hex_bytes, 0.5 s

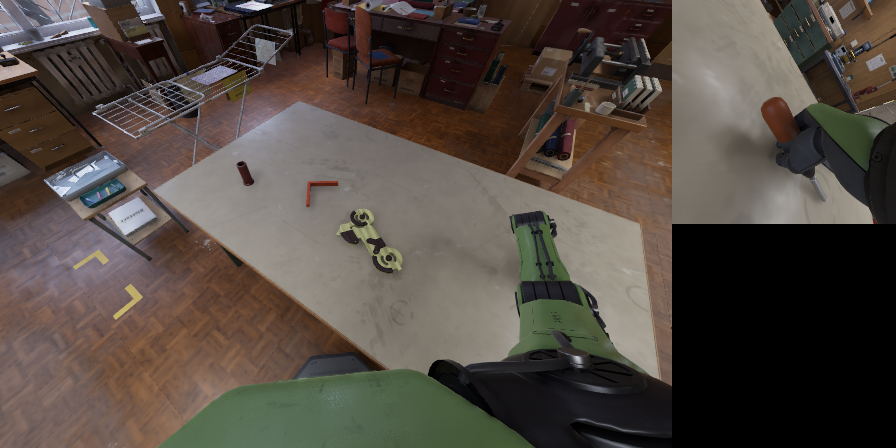R 607 680 278, -10 95 -28, 95 0 -32, 5, tips 15 42 123, 24 64 123, 6 62 124, -10 45 58. Base. Head -5 54. Camera 1456, 0 81 59, 100 0 0

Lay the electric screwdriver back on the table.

800800800800800800DBA7F979B80A80283C80A80483C8038007F480A800800800800800
